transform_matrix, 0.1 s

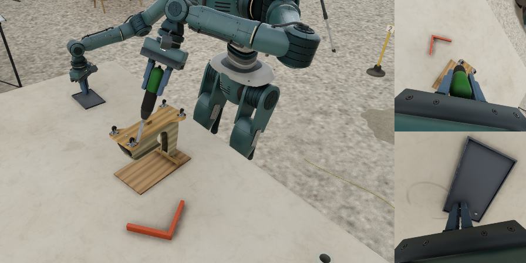R 472 -470 15, 0 1 -100, 80 60 0, 6. L 506 222 352, 46 1 -89, 52 -81 26, 34. Base. Camera 899 927 800, -49 -64 -60, -79 61 0
right matrix: -0.595 0.803 -0.004 0.472 0.803 0.595 0.008 -0.470 0.008 0.002 -1.000 0.015; gripper: 0.006
left matrix: 0.721 0.519 0.459 0.506 0.580 -0.815 0.009 0.222 0.379 0.259 -0.888 0.352; gripper: 0.034
base: 0.000 0.000 0.000

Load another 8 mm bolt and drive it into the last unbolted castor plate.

right matrix: -0.595 0.803 -0.002 0.472 0.803 0.595 0.009 -0.470 0.008 0.003 -1.000 0.017; gripper: 0.000
left matrix: 0.720 0.518 0.461 0.506 0.580 -0.815 0.010 0.222 0.381 0.261 -0.887 0.353; gripper: 0.000
